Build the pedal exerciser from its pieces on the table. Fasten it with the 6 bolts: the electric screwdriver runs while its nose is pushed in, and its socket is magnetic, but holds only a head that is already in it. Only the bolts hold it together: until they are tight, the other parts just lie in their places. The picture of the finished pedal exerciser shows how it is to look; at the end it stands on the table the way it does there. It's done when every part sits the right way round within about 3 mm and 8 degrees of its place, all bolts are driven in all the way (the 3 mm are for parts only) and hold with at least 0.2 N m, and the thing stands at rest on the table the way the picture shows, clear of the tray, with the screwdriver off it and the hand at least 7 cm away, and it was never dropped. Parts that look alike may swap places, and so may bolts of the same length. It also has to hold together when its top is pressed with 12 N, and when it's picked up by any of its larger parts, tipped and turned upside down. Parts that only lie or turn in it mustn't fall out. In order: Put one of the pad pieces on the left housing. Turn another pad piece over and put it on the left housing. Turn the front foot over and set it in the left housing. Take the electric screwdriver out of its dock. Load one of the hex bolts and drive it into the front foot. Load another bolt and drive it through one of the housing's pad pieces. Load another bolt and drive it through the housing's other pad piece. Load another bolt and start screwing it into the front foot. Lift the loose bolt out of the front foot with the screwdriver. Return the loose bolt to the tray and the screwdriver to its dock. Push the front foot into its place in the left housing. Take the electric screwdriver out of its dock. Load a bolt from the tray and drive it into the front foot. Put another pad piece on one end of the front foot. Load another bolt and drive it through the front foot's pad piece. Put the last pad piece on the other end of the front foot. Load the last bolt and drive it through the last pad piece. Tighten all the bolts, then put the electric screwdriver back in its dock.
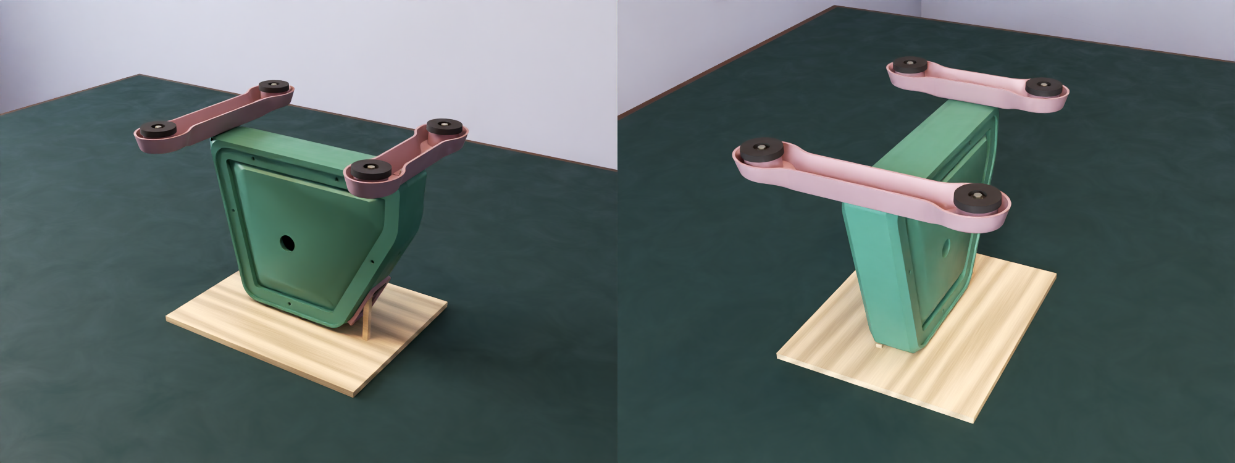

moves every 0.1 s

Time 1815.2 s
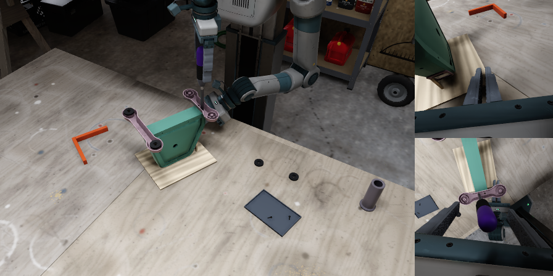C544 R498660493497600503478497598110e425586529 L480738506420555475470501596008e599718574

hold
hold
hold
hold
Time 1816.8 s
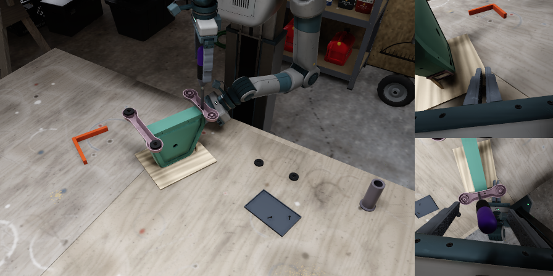C544 R498660493497600503478497598110e425586529 L480738506420555475470501596008e599718574

hold
hold
hold
hold
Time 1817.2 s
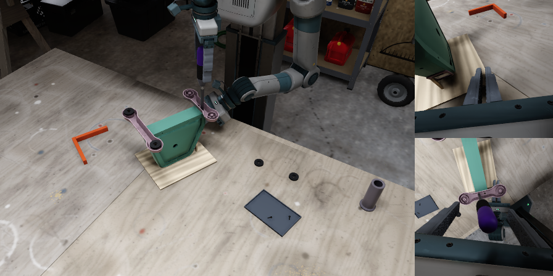C544 R498660493497600503478497598110e425586529 L480738506420555475470501596008e599718574

hold
hold
hold
hold
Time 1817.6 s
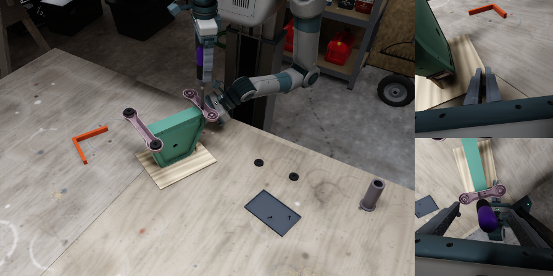C544 R498660493497600503478497598110e425586529 L480738506420555475470501596008e599718574

hold
hold
hold
hold
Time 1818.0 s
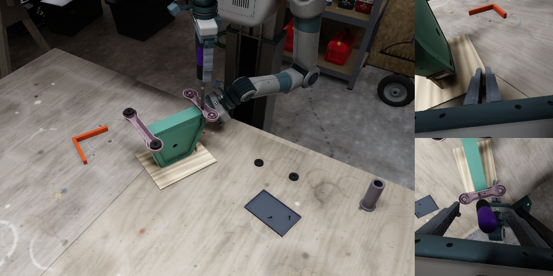C544 R498660493497600503478497598110e425586529 L480738506420555475470501596008e599718574

hold
hold
hold
hold
